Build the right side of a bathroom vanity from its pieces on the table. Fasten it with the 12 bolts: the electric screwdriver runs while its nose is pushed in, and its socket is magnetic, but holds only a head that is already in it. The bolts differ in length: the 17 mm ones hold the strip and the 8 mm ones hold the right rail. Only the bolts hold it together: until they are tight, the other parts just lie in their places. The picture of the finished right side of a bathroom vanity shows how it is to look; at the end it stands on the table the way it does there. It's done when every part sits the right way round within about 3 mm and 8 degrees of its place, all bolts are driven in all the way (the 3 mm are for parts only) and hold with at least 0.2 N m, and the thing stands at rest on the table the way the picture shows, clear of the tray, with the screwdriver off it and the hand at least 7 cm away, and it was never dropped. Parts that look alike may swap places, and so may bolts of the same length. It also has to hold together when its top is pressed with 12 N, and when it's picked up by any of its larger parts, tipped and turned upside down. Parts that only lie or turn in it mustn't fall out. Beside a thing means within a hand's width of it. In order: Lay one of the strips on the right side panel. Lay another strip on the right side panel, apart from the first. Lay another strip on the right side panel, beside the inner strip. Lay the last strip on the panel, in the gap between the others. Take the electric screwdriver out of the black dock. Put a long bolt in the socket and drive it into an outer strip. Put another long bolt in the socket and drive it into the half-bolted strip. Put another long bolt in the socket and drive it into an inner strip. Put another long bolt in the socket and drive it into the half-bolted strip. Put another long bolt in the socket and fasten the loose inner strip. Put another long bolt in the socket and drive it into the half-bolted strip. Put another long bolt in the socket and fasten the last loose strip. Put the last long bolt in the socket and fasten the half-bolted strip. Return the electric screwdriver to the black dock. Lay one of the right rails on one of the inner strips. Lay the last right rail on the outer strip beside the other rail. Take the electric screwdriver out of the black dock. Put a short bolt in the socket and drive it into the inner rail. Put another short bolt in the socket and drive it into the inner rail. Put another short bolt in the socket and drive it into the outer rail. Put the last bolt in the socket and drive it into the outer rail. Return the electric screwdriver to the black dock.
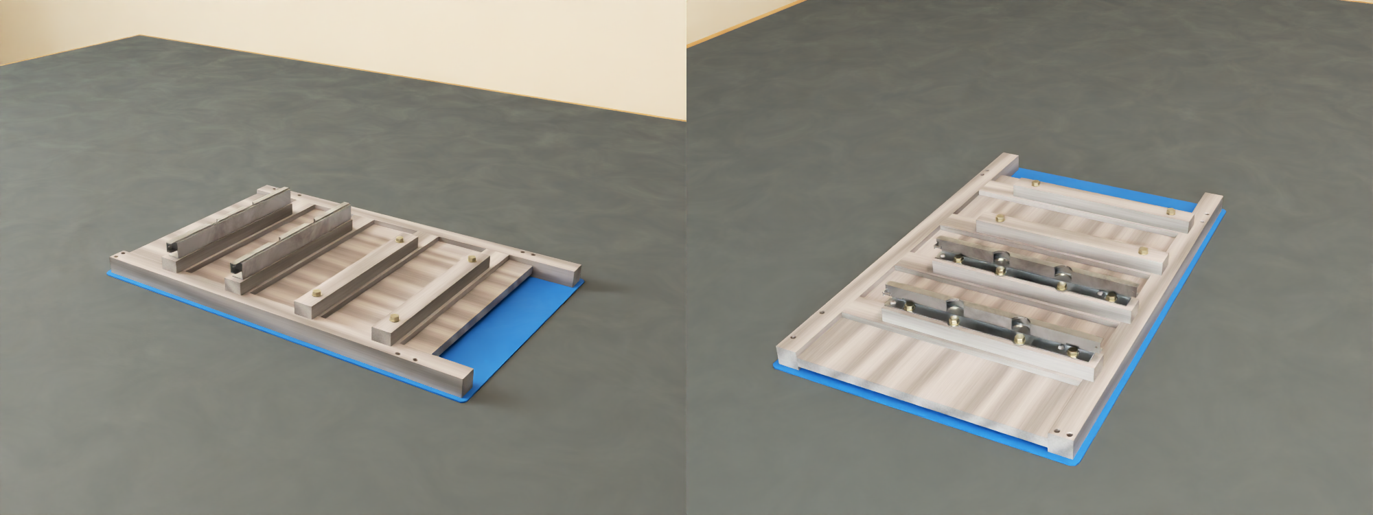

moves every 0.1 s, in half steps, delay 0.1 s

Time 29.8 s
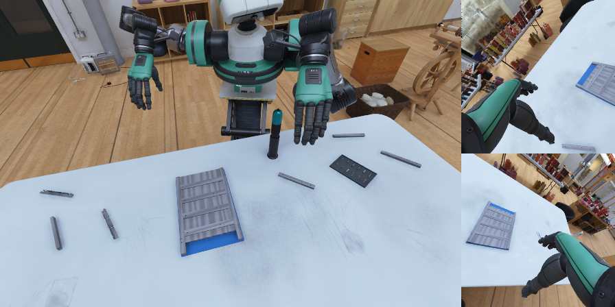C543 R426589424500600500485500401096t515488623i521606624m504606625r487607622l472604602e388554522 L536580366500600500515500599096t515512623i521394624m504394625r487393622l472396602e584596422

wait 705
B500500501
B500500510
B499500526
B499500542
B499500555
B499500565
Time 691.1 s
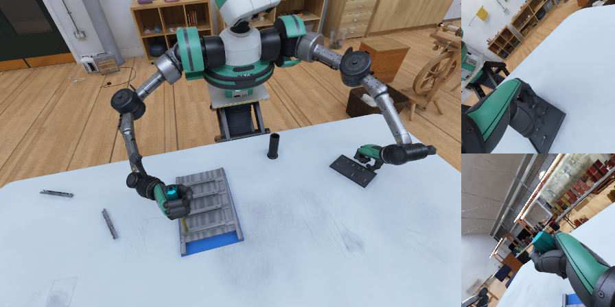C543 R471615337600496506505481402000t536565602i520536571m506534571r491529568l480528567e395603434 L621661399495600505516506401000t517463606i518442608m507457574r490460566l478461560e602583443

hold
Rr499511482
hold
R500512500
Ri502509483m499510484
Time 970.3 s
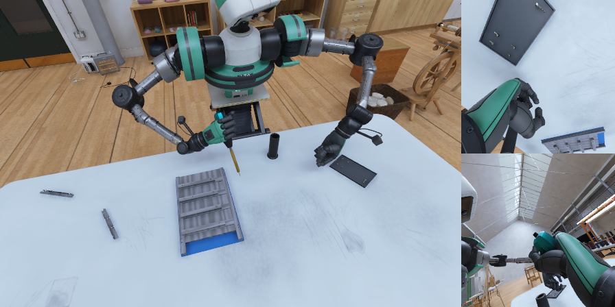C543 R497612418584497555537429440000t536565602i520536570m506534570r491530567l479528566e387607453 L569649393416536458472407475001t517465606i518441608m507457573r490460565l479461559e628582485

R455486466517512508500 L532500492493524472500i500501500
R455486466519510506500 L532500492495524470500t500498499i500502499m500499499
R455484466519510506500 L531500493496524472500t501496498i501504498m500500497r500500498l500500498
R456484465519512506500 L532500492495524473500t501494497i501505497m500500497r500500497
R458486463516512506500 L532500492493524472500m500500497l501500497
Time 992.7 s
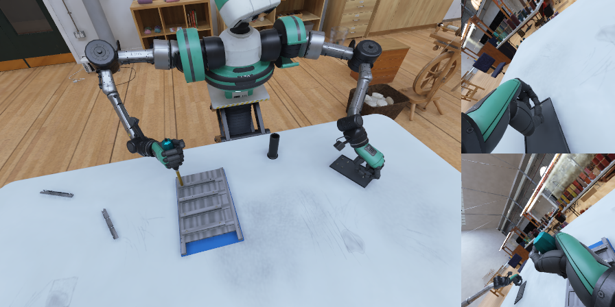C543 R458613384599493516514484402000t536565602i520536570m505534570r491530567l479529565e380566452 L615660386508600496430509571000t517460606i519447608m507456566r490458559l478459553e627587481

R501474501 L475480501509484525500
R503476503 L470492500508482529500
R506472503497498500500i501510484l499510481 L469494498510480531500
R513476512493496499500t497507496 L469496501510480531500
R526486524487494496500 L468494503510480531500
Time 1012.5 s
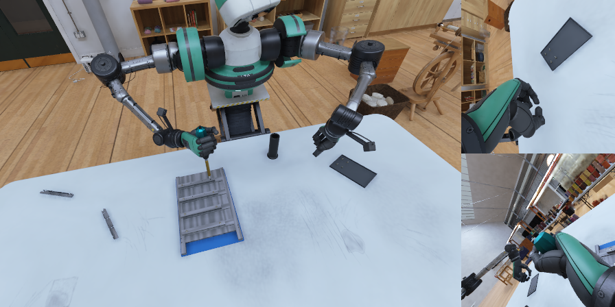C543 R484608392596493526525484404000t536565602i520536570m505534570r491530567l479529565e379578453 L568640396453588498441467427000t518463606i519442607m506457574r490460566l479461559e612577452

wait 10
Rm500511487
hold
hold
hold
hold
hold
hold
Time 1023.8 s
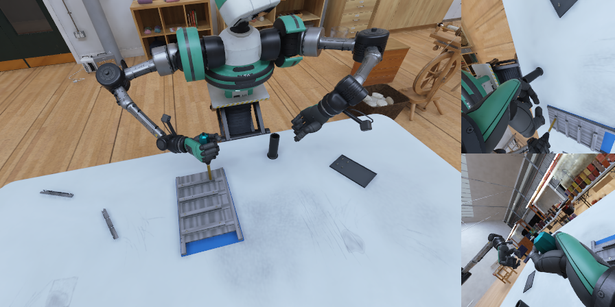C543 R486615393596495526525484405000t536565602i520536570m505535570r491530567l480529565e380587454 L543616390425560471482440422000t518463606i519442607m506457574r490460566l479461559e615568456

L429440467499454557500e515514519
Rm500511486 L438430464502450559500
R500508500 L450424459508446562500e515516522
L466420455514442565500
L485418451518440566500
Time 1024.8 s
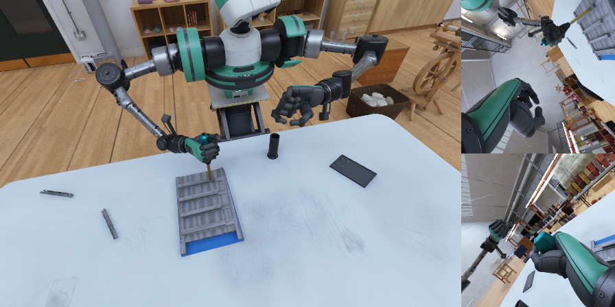C543 R486616393596496526525484405000t536565602i520536570m506534570r491530567l480529565e380587454 L529580365461508408592502461000t518463606i519442607m506457574r490460566l479461560e622576466

Rm499511487 L568492465546438562500
L557502471550440563500e502512507
L543510480552444562500
Rr498511486 L534524490553448560500
R499508499i501509485 L530536500554450556500
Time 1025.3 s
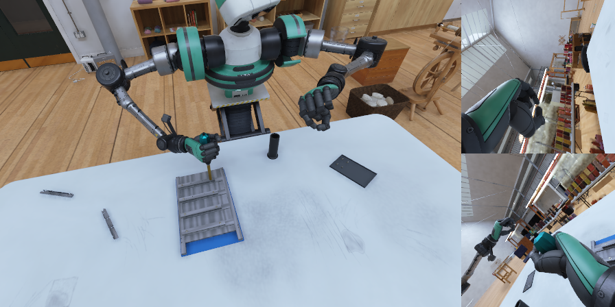C543 R486616393596496526525483405000t536566601i520536570m505534570r491530567l480529565e380587454 L547580357503543410575558530000t518463606i519442607m506457574r490460566l479461560e623578469

Rt498505498m500511487 L526546513556452552500e494514486
L522552526554454548500
L515556536552456541500
Rt498505497 L513552545551458534500
L509552552549462529500e494508489
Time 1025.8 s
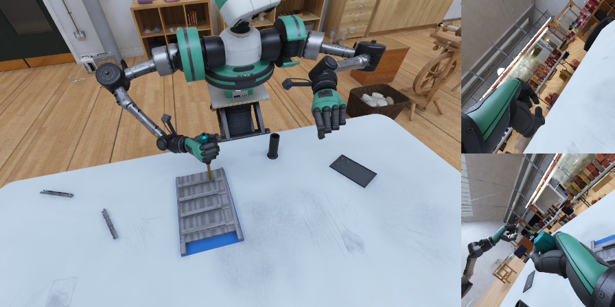C543 R486616393596496526525484405000t536565602i520536570m506534570r491530566l479529565e380587454 L553594364507582443526554580000t518463606i519442607m506457574r490460566l479461560e621581466

L508548556546464524500
L505544556543468518500
L503536555540472513500e493506490
L502530554536476509500
L503526549531478507500
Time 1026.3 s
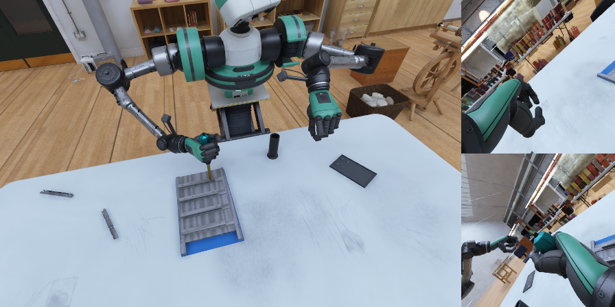C543 R486616393596496526525484405000t536565602i520536570m506534570r491530567l479529565e380587454 L555605380501598479493521597000t518463606i519442607m506457574r490460566l479461560e620583464

L504522545526482505500
R499510499 L504516537521486503500
L501510528518488501500e495506490
L501506520513492501500
R499508499 L499504510507496498500
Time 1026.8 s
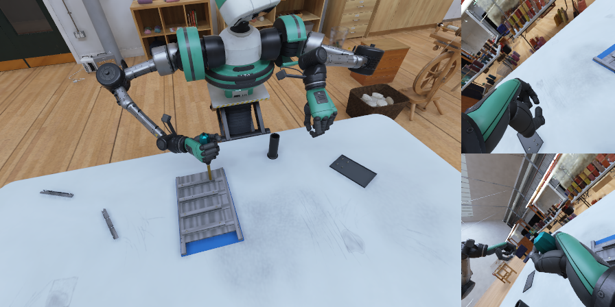C543 R486616393596496526525484405000t536565602i520536570m506534570r491530567l480529565e380587454 L556610391500600497479503598000t518463606i519442607m506457574r490460566l479461560e620583463

hold
L500500500
Rl500511482
hold
Rm499511488
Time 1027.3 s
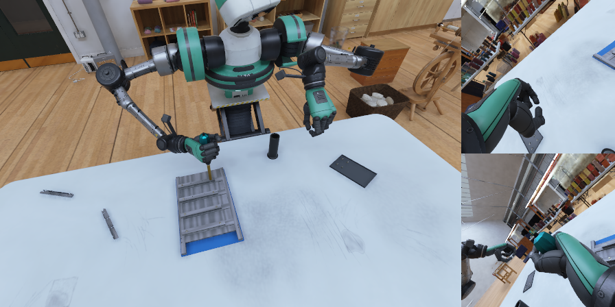C543 R486616393596496526525484405000t536565602i520536570m506534570r491530567l480529565e380587454 L556610392500600500477500597000t518463606i519442607m506457574r490460566l479461560e619584463

Rl499510482
Rt499505497r499511487
hold
hold
hold
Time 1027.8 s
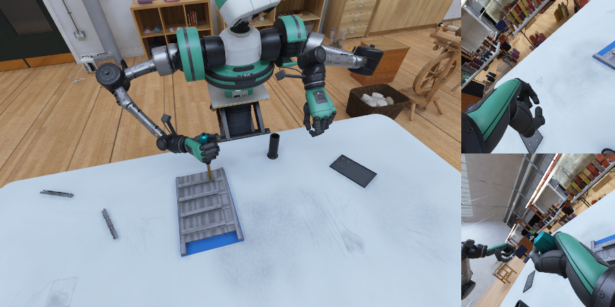C543 R486616393596496526525484405000t536565602i520536570m505534570r491530567l480529565e380587454 L556610392500600500477500597000t518463606i519442607m506457574r490460566l479461560e619584463

hold
hold
Rm500511487
Rl499510482
Rt498505497
Ri502509485
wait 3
Rr498511486
hold
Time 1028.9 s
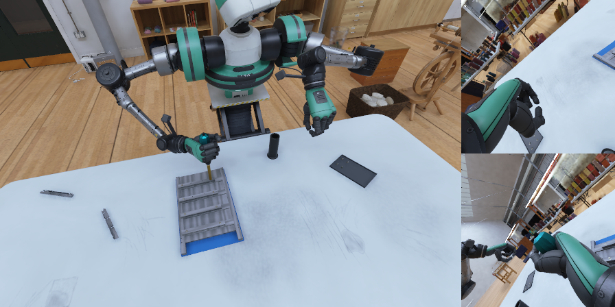C543 R486616393596496526525484405000t536565602i520536570m506534570r491530567l480529565e380587454 L556610392500600500477500597000t518463606i519442607m506457574r490460566l479461560e619584463

hold
hold
hold
hold
Rt497506497
hold
hold
Rr499511486
hold
hold
hold
hold
hold
Rl498510483
Ri501509485
hold
hold
Rl499510482
Rt498506496
hold
hold
Rr498511486
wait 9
Rl499510481
hold
hold
hold
hold
Rt499506497l500510481
hold
hold
Rl499510481
hold
Rt498506496
hold
hold
Ri502509485
hold
hold
hold
hold
hold
hold
R497506500r499511486
R497502500t497506496
R497496500
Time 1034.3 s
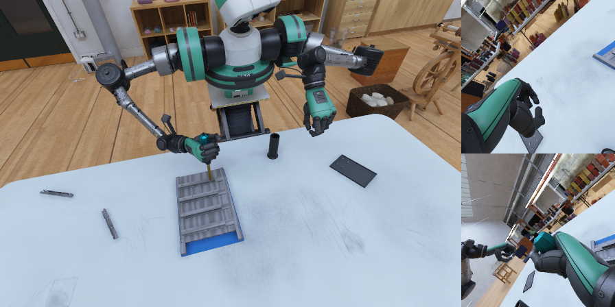C543 R486616393596496526525484405000t536565602i520536570m506534570r491530567l479529565e380587454 L556610392500600500477500597000t518463606i519442607m506457574r490460566l479461560e619584463

R496490499
R496486499
R497480500t498505497
R500466503
R500458503
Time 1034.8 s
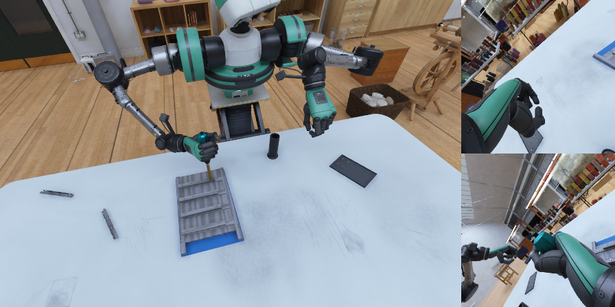C543 R485613392596493526525484404000t536566601i520536570m505534570r491530567l479529565e379584453 L556610392500600500477500597000t518463606i519442607m506457574r490460566l479461560e619584463

R501440501l499510481
R501420501m499511486
R501404501 L500500500
R500402503
R500414503
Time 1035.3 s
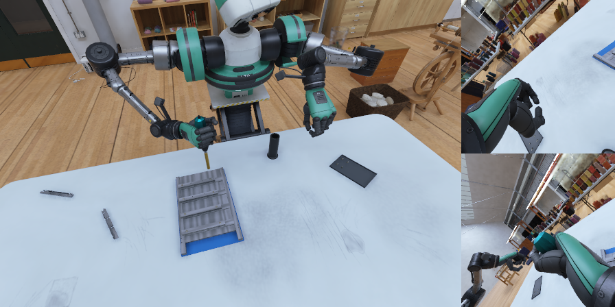C543 R485598392596493526525485404000t536565601i520536570m505534570r491530567l479529565e380566453 L556610392500600500477500597000t518463606i519442607m506457574r490460566l479461560e619584463

R500436503t498505498
R501460501m500511487
R501482501
hold
hold
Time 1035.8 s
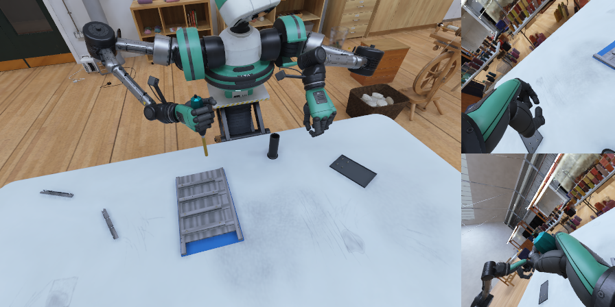C543 R485581393596493526525485404000t536565603i520536570m505534570r491530567l479529565e382553457 L556610392500600500477500597000t518463606i519442607m506457574r490460566l479461560e619584463

hold
Rt497506496
R500498500
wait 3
Ri501509485 B500503500
B498510500
B497520500
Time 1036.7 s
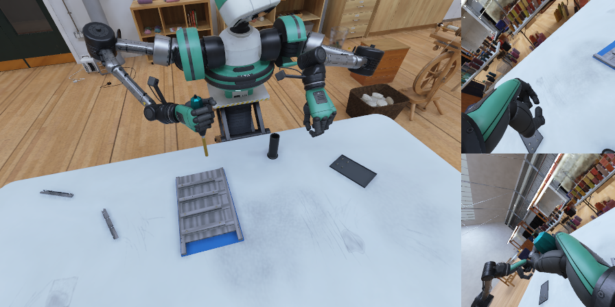C543 R485582393596493526525484404000t536565602i520536570m505534570r491530567l479529565e382554457 L556610392501600500477500597000t518463606i519442607m506457574r490460566l479461560e620584463

B495530500
B494539500
B493546499
Rt498505497 B493551499
Rr498510485 B492555499
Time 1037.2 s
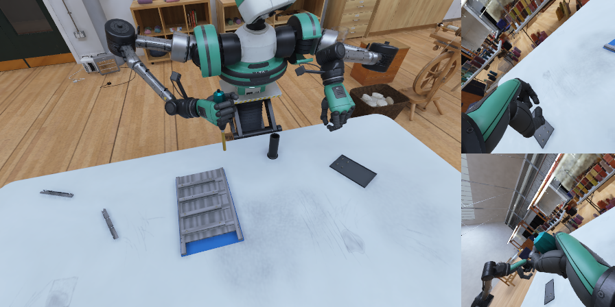C543 R503581400596493526525484404000t536565602i520536570m505534570r491530567l479529565e397554463 L574610399500600500477500597000t518463606i519442607m506457574r490460566l479461560e635584469

B491557500
B491558500
B491557500
B492554499
Rr499511486l499510480 B493549499
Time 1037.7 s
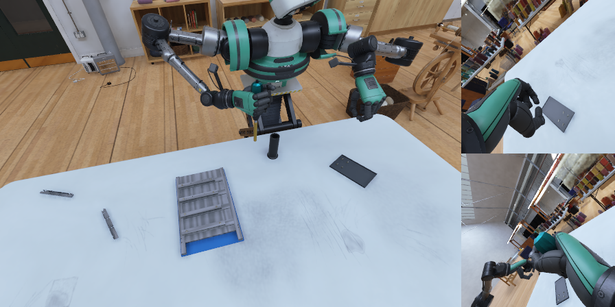C543 R528581410596493526525484404000t536565602i519536570m505534570r491530566l479529565e425554474 L599610409500600500477500597000t518463606i519442607m506457574r490460566l479461560e663584480

B494543500
Rm500511488 B494535500
Rt499505496 B496526500
Rl499510481 L494498500500500500500 B498517500
Ri502509485
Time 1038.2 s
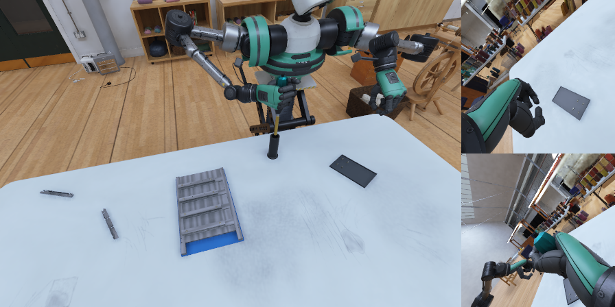C543 R549581418596493526524484404000t536565601i520536570m505534570r491530566l479529565e444554482 L620610417500600500478500597000t518463606i519442607m506457574r490460566l479461560e682584487

hold
Rt498505498
hold
hold
hold
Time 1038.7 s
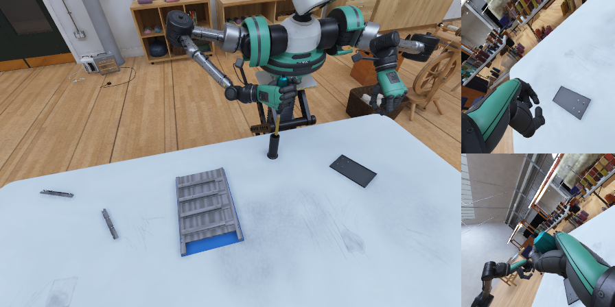C543 R549582418596493526524484404000t536565602i520536570m506534570r491530566l479529565e446554482 L620610417500600500478500597000t518463606i519442607m506457574r490460566l479461560e684584488

hold
Rr498511487
hold
hold
hold
Rl500510481
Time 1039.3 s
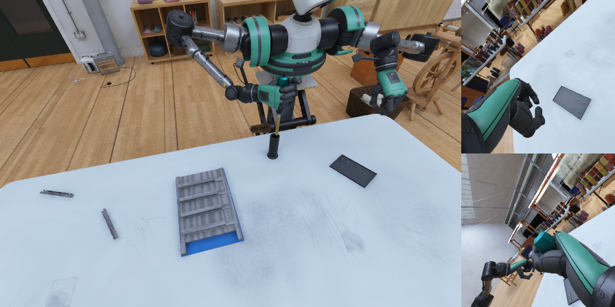C543 R549582418596493526524484404000t536565602i520536570m506534570r491530566l479529565e446554482 L620610417500600500478500597000t518463606i519442607m506457574r490460566l479461560e684584488

Rr499511487
hold
hold
hold
hold
hold
Rl499510481
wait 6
R499500507499496501500
R499502521499490501500
R500506535500482503500
R499510548500474503500
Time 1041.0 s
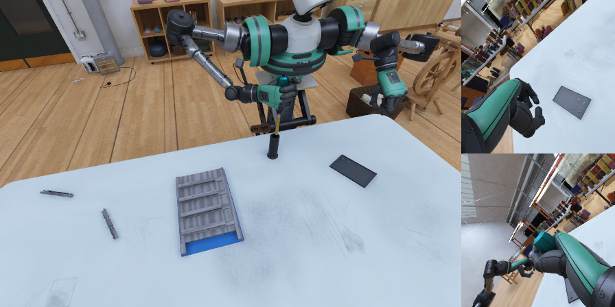C543 R549582419596493527526484405000t536565602i520536570m506534570r491530567l479529565e446553482 L620610417500600500478500597000t518463606i519442607m506457574r490460566l479461560e684584488

R499512551499472501500
R500512541499476501500t497506496
R500508527499484501500i501510485
hold
hold
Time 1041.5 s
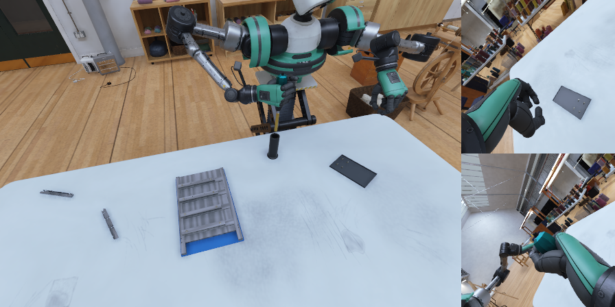C543 R549585431588493547545484412000t536565602i520536570m506534570r491530567l479529565e448550481 L620610417500600500478500597000t518463606i519442607m506457574r490460566l479461560e684584488

hold
hold
hold
hold
hold
Ri502510485
Rt498505497
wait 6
Rl500510482
Rt499505497
hold
R501506501
R500516500
R500528500
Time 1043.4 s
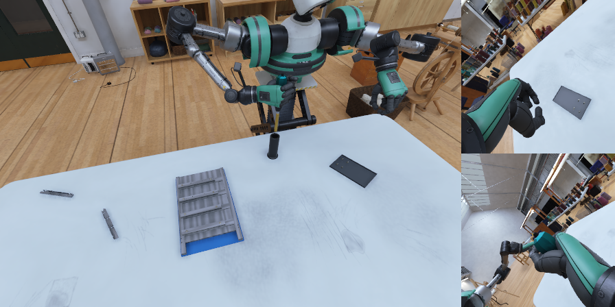C543 R549586431588494547546484413000t536565602i520536570m506534570r491530567l479529565e448551481 L620610417500600500478500597000t518463606i519442607m506457574r490460566l479461560e684584488

R497536500l499510482
R499546501
R499554501500500503500
R500558500
R501560499
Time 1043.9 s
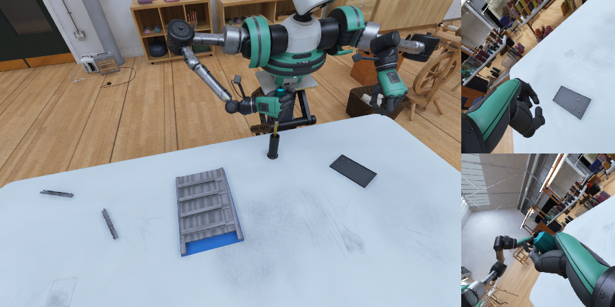C543 R548598431588493547546485413000t536565602i520536570m506534570r491530567l479529565e446560478 L620610417500600500478500597000t518463606i519442607m506457574r490460566l479461560e684584488

R504562498
R504562498
R503556500t498505497
R501546501
R501528501
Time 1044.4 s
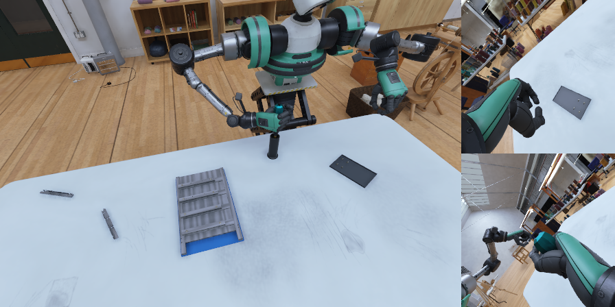C543 R549614431588493547546485413000t536565602i520536570m506534570r491530567l479529565e443581479 L620610417500600500478500597000t518463606i519442607m506457574r490460566l479461560e684584488

R501512501r499511486
hold
R500498500
hold
hold
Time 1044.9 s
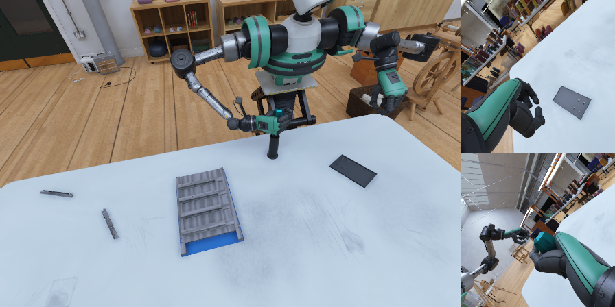C543 R549617431588494547546485413000t536565602i520536570m506534570r491530566l479529565e444586480 L620610417500600500478500597000t518463606i519442607m506457574r490460566l479461560e684584488

Rt497506497
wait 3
R499502501
R499506501r498511486
R499508501
R499508501
R499508501
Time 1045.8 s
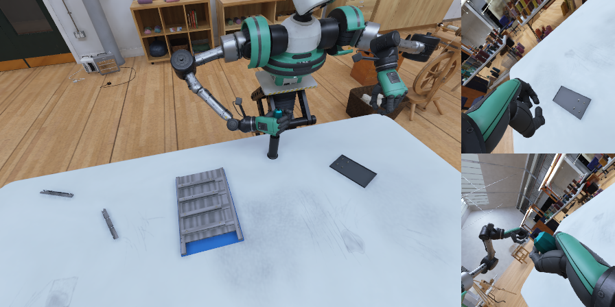C543 R549618431588494547546485412000t536565602i520536570m506534570r491530566l479529565e444587481 L620610417500600500478500597000t518463606i519442607m506457574r490460566l479461560e684584488

R500506500497500500500
R500504500
R500498500t498506497
hold
hold
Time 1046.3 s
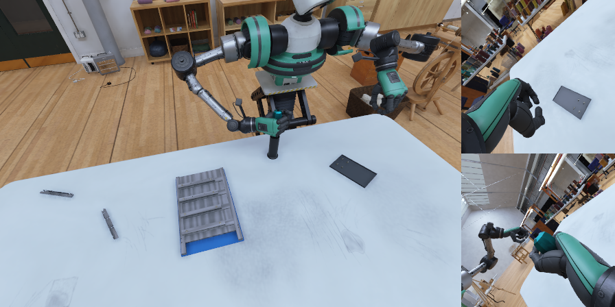C543 R549619431588494547546484413000t536565602i520536570m506534570r491530566l479529565e444589481 L620610417500600500478500597000t518463606i519442607m506457574r490460566l479461560e684584488

Rt498506496
hold
hold
hold
Rr499511486
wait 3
R500500500500498500500t499500500i501505495m500505495r499505494l499507491
Rt499493507i500500508m500502500r499505496
Rt498473519i501507535m500507521r499502508l500503497
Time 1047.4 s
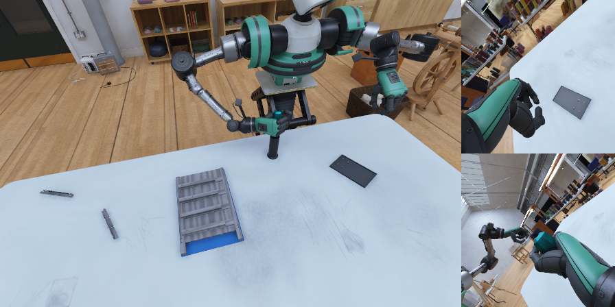C543 R548619431588493547546485413000t536564603i520537571m506535571r491530568l479530566e444589481 L620610417500600500478500597000t518463606i519442607m506457574r490460566l479461560e684584488

Rt489453523i502536553m499535547r498520541l499506520
Rt482437514i504561546m499556550r497549553l494533541
Rt486455505i502560520m499562533r497571543l493568535
Rt488469497i498538500m500536510r499558516l494567515
Rt494486497i498515496m500517500
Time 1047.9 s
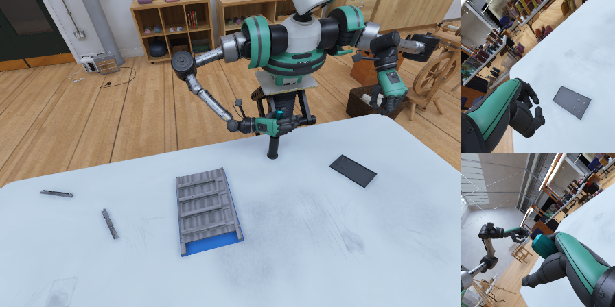C543 R549619431588494548546485413081t520499626i523596627m504593626r487586624l472577611e444589481 L620610417500600500478500597000t518463606i519442607m506457574r490460566l479461560e684584488

Rt496491497m500509499r500512498l501514494
R501498501l501506497
Rt500498499i500501500
Rt500499500i500500501
hold
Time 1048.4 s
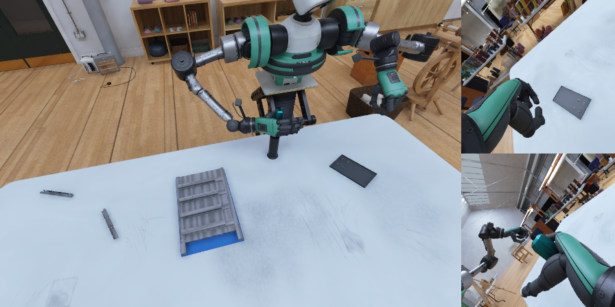C543 R548619431588494548546484413096t515488623i521606624m504606625r487607622l472603603e444589481 L620610417500600500478500597000t518463606i519442607m506457574r490460566l479461560e684584488

hold
Ri500501500
hold
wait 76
Ri500499500m500499500r500499499l500499500
R491500495t500501500r500496499l500498501
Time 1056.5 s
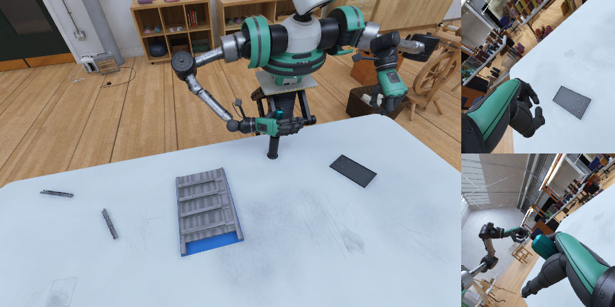C543 R548619431588494548546484413096t515488623i521606624m504606625r487607622l472604603e444589481 L620610417500600500478500597000t518463606i519442607m506457574r490460566l479461560e684584488

R474502487t500511503i500494502m500496501r500497500l500499500
R452504475t500516504i500491503m500494501
R435506464t500501501i500498501m500498500
R425506457t500493498i500503499m500502499r500501500l499504498
R419504455t500491498i500505499m500502500r500500499l499504498
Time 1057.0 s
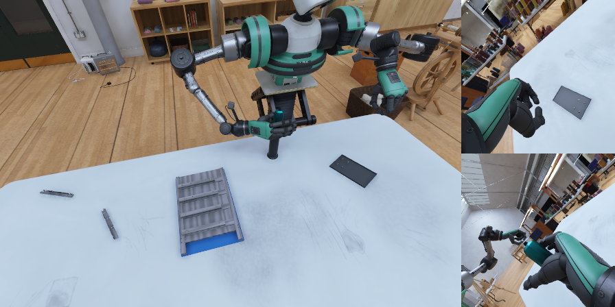C543 R540620426588494548546484413086t515499626i521599626m504601626r488604622l473599605e443585480 L620610417500600500478500597000t518463606i519442607m506457574r490460566l479461560e684584488

R418504456t500494498i500504498m500503499r500502500l499505497
R419504458t500499500i500501500m499500500r500499500l500501499
R432504464t500498499i500503499m500502500r500503500l500502499
R451502474m500502500
R473502485r500502500l499504498
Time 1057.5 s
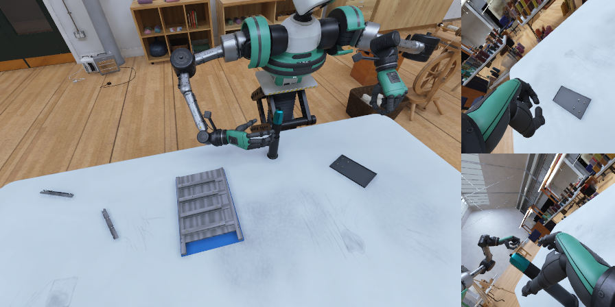C543 R519621415588494548546484413096t515489623i521604625m504605625r487605622l473600604e444586480 L620610417500600500478500597000t518463606i519442607m506457574r490460566l479461560e684584488

R488500495t500499500
hold
hold
hold
hold
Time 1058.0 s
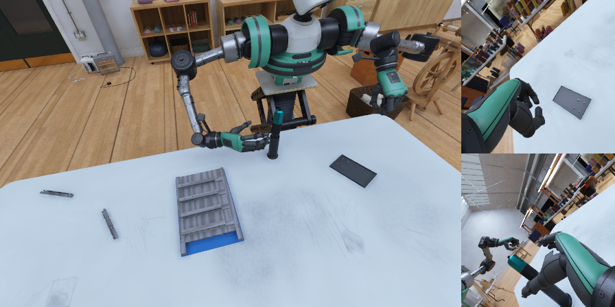C543 R515621413588494548546484413096t515488623i521606624m504606625r487607622l472604602e444588480 L620610417500600500478500597000t518463606i519442607m506457574r490460566l479461560e684584488

B500499500
B500496500
R500500500 B500492500
R497500500500502500500 B500486500
B500481500
B500476500
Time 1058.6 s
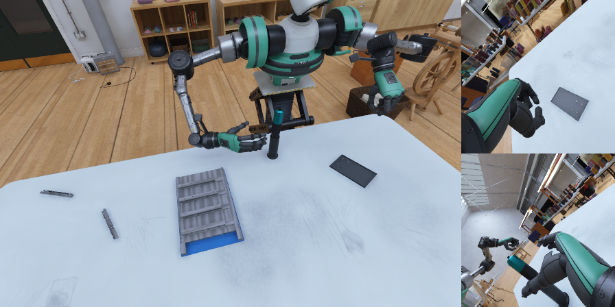C543 R512621413588494547546485413096t515488623i521606624m504606625r487607622l472604602e441588479 L616610416500600500478500597000t518463606i519442607m506457574r490460566l479461560e681584487

B500472500
R499500499 B500467501
B500463501
B500459500
B500455500
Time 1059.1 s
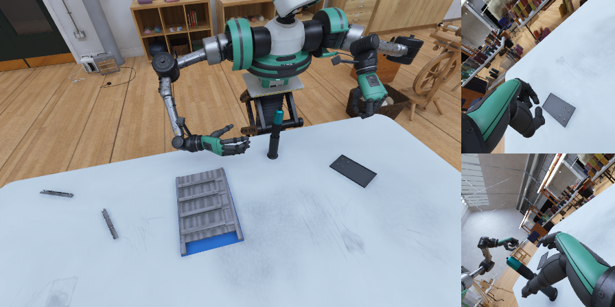C543 R496621409588494547546485413096t515488623i521606624m504606625r487607622l472604602e426588476 L600610413500600500477500597000t518463606i519442607m506457574r490460566l479461560e666584484

B500451500
B500448500
B500445500
B500442501
B500440501
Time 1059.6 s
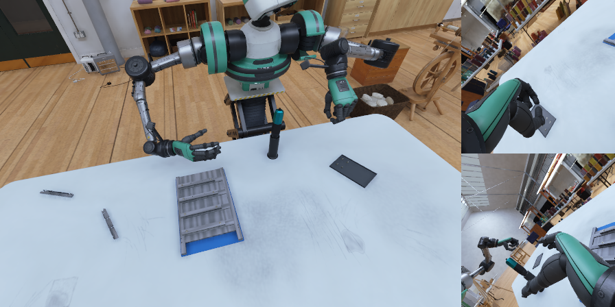C543 R470621403588494547546485413096t515488623i521606624m504606625r487607622l472604602e401588470 L574610407500600500477500597000t518463606i519442607m506457574r490460566l479461560e641584478

B500438500
B500436500
B500435500
B500434501
B500434500
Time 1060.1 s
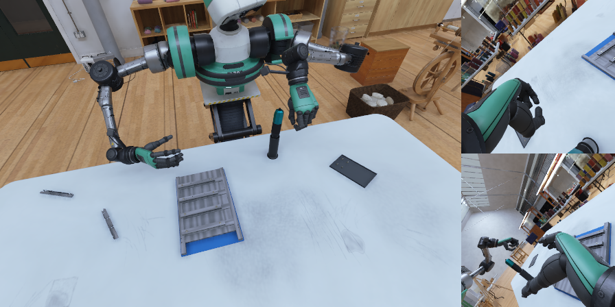C543 R437622395588494547546485413096t515488623i521606624m504606625r487607622l472604602e369588463 L542610400500600500477500597000t518463606i519442607m506457574r490460566l479461560e609584471

B500434500
B500435500
B500435501
B500436501
B500437500
